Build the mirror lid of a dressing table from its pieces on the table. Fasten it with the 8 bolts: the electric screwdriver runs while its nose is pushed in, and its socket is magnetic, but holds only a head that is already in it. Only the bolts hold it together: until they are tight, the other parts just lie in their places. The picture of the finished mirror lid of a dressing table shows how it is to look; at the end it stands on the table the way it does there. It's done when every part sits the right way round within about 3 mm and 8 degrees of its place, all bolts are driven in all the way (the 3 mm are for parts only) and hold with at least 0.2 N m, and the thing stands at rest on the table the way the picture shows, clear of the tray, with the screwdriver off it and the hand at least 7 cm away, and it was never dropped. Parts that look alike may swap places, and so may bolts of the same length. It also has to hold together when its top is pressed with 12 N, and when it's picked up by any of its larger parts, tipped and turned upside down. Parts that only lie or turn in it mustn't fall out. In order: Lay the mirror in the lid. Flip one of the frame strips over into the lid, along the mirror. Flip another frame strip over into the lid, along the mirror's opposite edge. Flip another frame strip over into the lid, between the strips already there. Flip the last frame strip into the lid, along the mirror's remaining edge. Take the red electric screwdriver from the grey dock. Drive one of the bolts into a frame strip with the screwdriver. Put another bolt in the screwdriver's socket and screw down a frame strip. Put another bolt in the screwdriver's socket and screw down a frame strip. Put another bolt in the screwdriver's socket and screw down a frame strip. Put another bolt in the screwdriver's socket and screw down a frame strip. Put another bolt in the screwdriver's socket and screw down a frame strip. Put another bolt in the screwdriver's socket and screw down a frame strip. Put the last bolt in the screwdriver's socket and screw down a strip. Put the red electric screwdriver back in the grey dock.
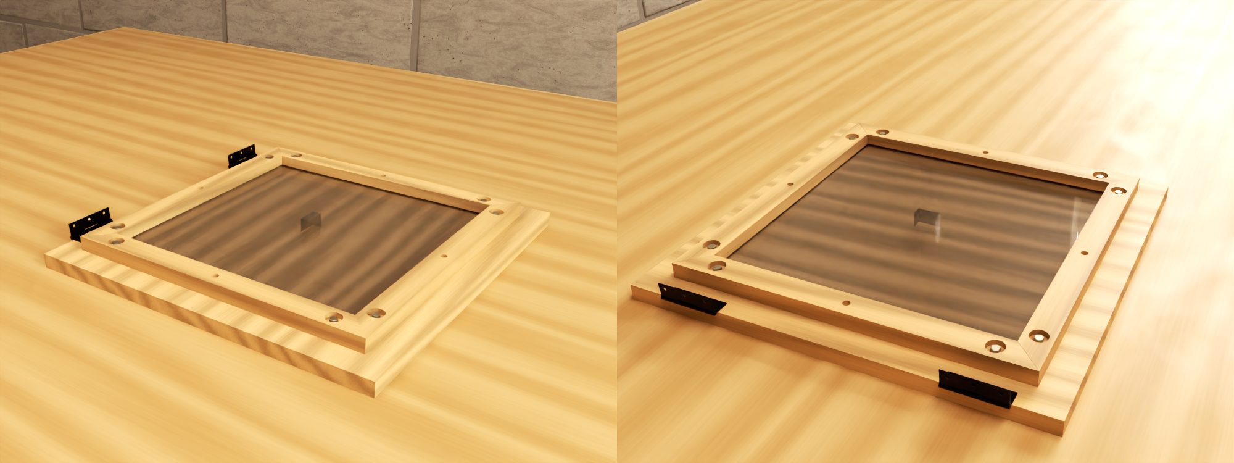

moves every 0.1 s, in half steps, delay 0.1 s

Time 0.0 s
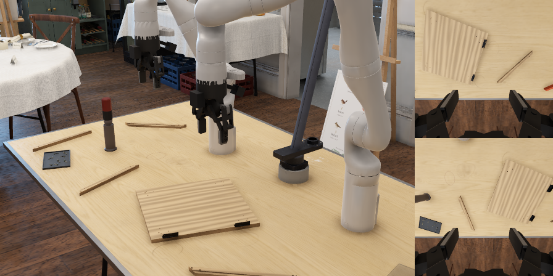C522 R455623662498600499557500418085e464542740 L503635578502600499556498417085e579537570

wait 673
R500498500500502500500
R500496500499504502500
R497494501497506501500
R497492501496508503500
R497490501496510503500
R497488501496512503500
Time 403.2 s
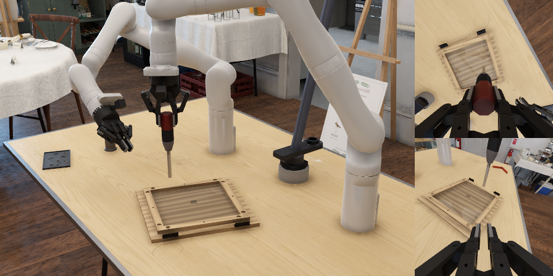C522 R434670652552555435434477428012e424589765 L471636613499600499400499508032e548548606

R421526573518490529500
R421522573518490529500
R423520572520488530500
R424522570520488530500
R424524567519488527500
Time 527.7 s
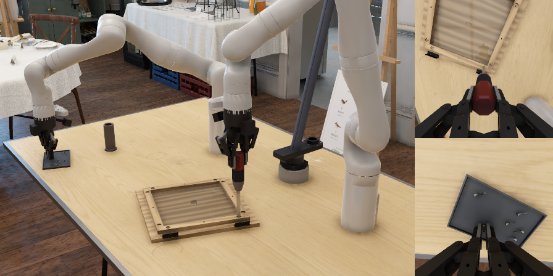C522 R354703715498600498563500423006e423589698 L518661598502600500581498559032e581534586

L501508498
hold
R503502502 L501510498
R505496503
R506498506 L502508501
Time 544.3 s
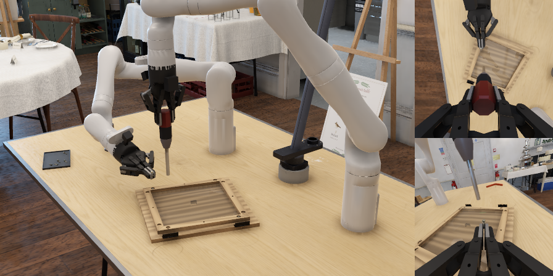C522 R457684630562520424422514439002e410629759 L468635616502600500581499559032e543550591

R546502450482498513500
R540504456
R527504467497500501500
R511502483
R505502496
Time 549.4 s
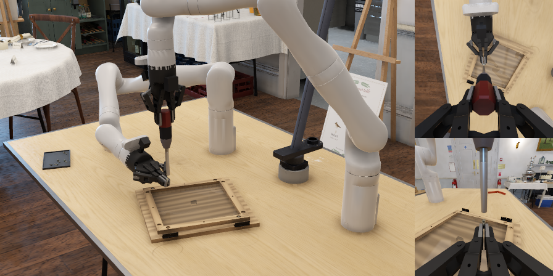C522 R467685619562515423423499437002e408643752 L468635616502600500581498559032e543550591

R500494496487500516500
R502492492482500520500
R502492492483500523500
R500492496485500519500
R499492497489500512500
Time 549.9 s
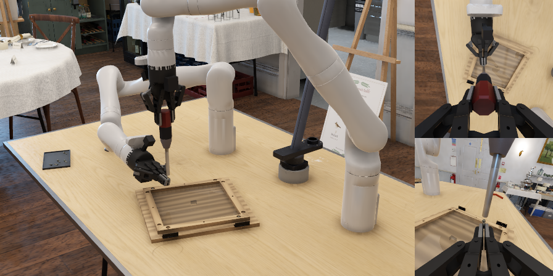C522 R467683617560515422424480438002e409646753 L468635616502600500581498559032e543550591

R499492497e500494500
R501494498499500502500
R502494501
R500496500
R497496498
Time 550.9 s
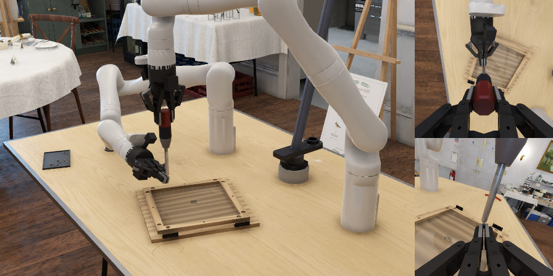C522 R467681616560515421425474439002e409644753 L468635616501600500581499559032e544550591

R503500504515502481500
R503498504516500479500
R502498501515500481500
R502498501512500486500
R502498501507500492500
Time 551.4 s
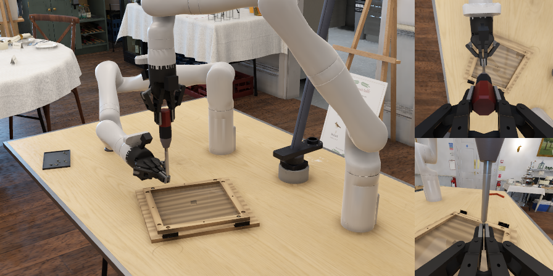C522 R468681617562515423423495437002e408641751 L468635616501600500581499559032e543550591

L500502500501486498500
R502498501 L500502500501470498500
L500500500500462500500
L502500501500462500500
L500500500500462500500
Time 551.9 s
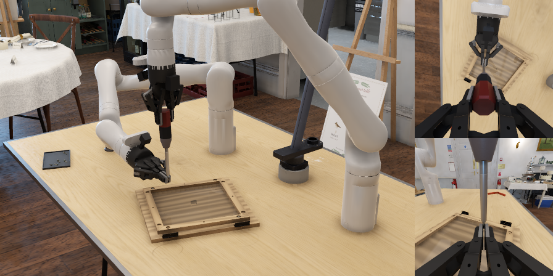C522 R468681617562516423422499437002e408639750 L468635616501600500569499572032e543550592

L500500500500460500500
L499500502500460500500
L500500500500462500500
L500500500502462501500
L500500500502462501500
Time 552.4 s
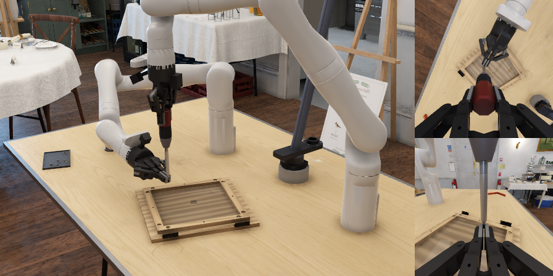C522 R468681617562516423422499437002e408639750 L468635615501600500538500592032e544550595

L499498502500462500500
L501500503500462500500
L502500501500460500500
L500500500502460501500
L500500500500462500500
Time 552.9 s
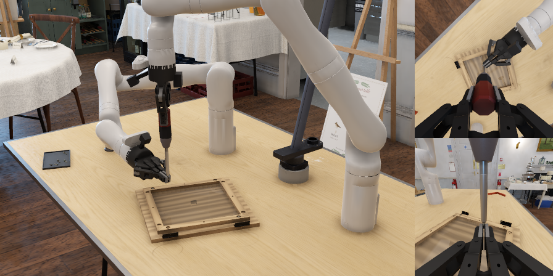C522 R468681617562516423423499437002e408639750 L468635615500600500502500600032e545549597

L501498503500464500500
R500498500 L502498501500474500500
R500498500 L500500500
R500496500 L500500500
hold
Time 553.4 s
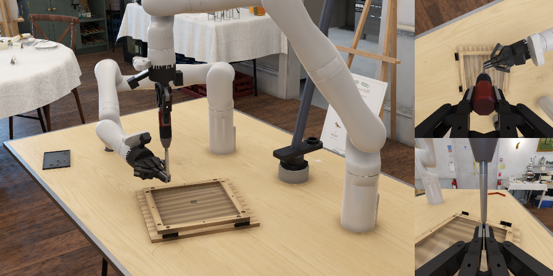C522 R468681617562516423422499437002e408639750 L469635615499600500475500597032e545549599

hold
hold
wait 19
R500500500
R500502500 L500502500503508499500
L500500500501524498500
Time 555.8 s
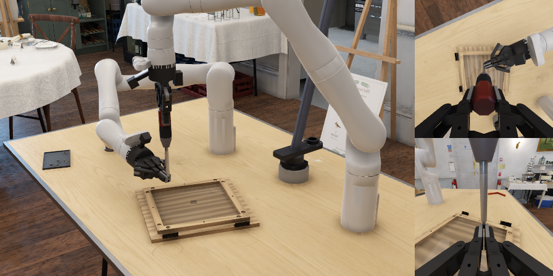C522 R468680617562516423422499437002e408639750 L469635615500600500477500597032e545549599

R500500500 L499500502500536500500
L499498502500540500500
L501498498503540499500
L501500498503538499500
L500500500500538500500
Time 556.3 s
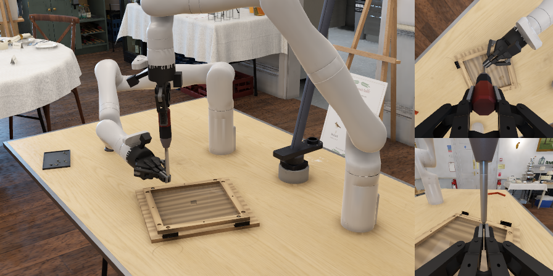C522 R468681617562516423422499437002e408639751 L468635615500600500510500599032e545549597

L499500502501538498500
L500500500503538499500
L501500498503538499500
L502500501500540500500
L500500500500540500500
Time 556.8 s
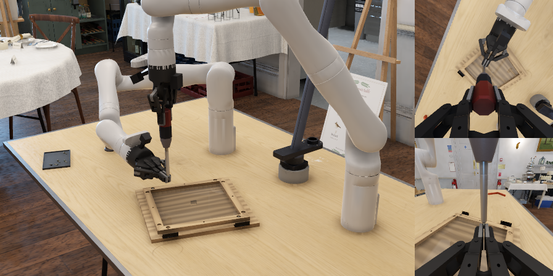C522 R468681617562516423422499437002e408639751 L468635615501600500545499589032e544550594

L500496500501538498500
L499496502501538498500
L499498502501538498500
L500496500502538501500
R500500500 L499496497503530499500
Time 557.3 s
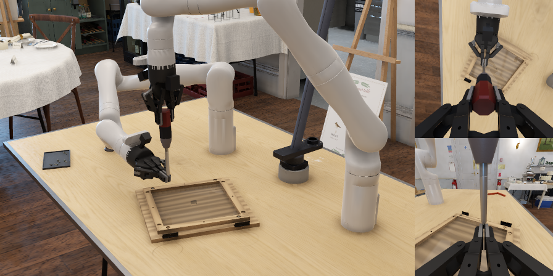C522 R468680617562515423422499437002e408639751 L468635616502600500575499567032e543550593

R500498500
hold
R498498499
hold
hold
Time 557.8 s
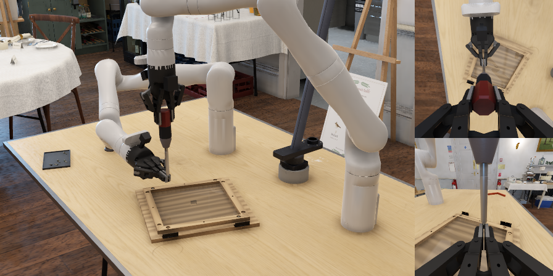C522 R468680617562516423422499437002e408639751 L468635616502600501581498559032e543550591

hold
hold
hold
hold
hold
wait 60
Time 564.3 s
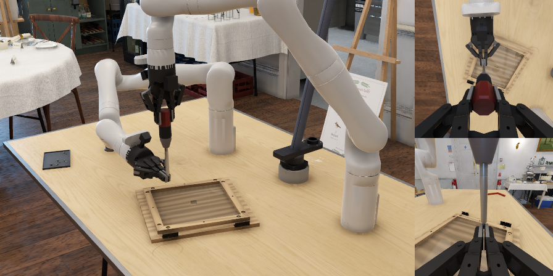C522 R468680617562516423422499437002e408639751 L468635616502600500581498559032e543550591

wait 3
R500500500500500500514
R500500500500500500508
hold
hold
R498500503
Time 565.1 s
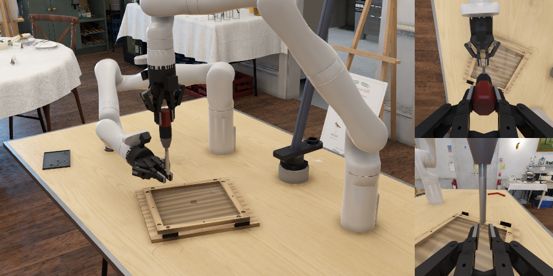C522 R468680617562516423422499437013e408639751 L468635616502600501581498559032e543550591

R489498515
R477496529503500499500 L499498497
R461496542513502493503 L498498487
R449498550526504487503 L495502472
R444502551538508482503 L491518447
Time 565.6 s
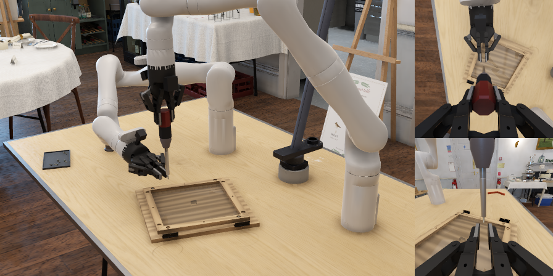C522 R463679623562517424422503437014e409634755 L468635615502600501581498559032e543551591

R446506548544510479494 L485536428
R444508547547512478500 L484544418500500500500
R444506547549514477500 L486540419
R447506546548516479500 L488540427
R444508547547518481500 L493546439
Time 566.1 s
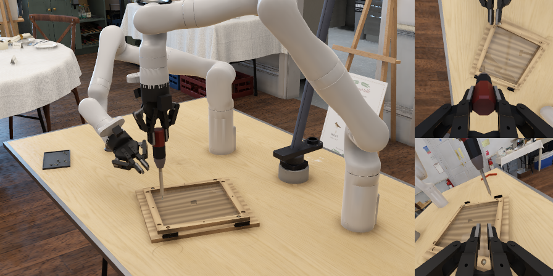C522 R448680637559535428421541455012e414607757 L465644597502600501581498559032e541552582

R444508547546520480500 L497542464
R442506546546522480500 L499532486
R445508545547524481500 L501518498
R444508547546526482500
R446508548544528483500
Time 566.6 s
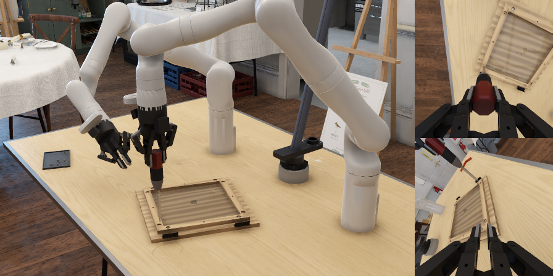C522 R433682650554554436426567495012e421585750 L464654588502600501581498559032e540555578

R445508549543530485500
R444508547542530487500
R442510546542532487500
R445510545541534488500
R447508546540536490500
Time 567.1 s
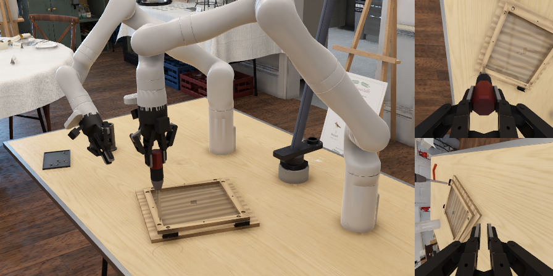C522 R416684664545572447445569547012e428572738 L464654588502600501581498559032e540554578

R443506544539538492500
R442506546539540492500
R444506547536540493500
R446506548535540494500
R445506549534542496500
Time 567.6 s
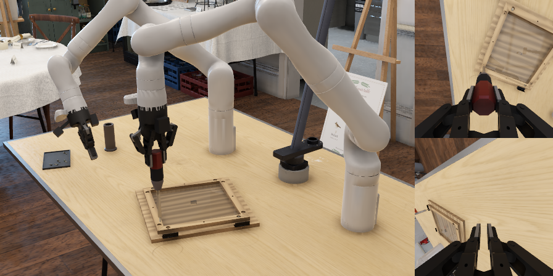C522 R403685675536584459472552581012e431568731 L464654588502600501581498559032e540554578

R446508548533544498500
R444508551532546500500
R445508549531544501500
R442508550530546503500
R444508547528546504500
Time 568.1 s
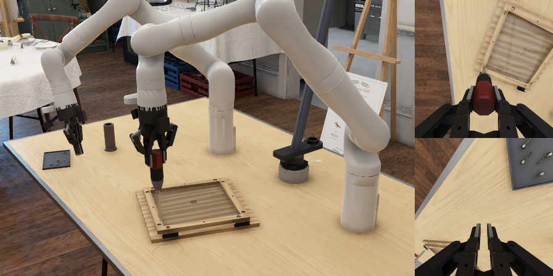C522 R387687689523593473511525596012e433567722 L464654588502600501581498559032e540554578

R444508547527548506500
R445506545526548507500
R445508545523548508500
R445512545522548510500
R452522542519544511500
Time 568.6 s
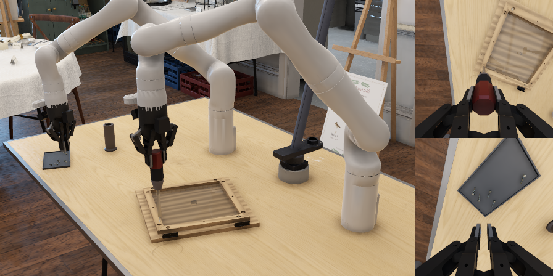C522 R372689701510599488553505585012e432569713 L464654588502600501581498559032e540554578

R459530532515536511500
R477536521510522506500
R493534508
R500520500
hold
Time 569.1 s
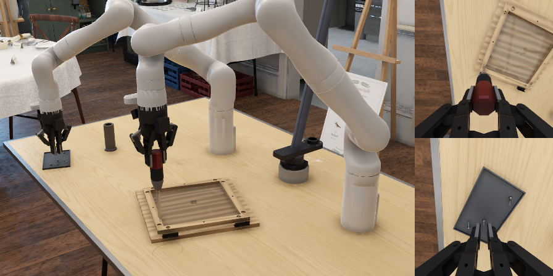C522 R363696708502600498574500568012e429575707 L464654588502600501581498559032e540554578

hold
hold
hold
hold
hold
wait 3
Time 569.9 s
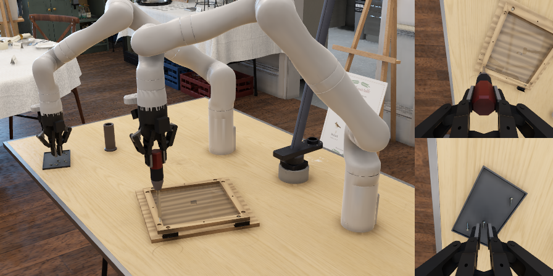C522 R363697708502600498574500568012e429575707 L464654588502600501581498559032e540554578

hold
hold
hold
hold
hold
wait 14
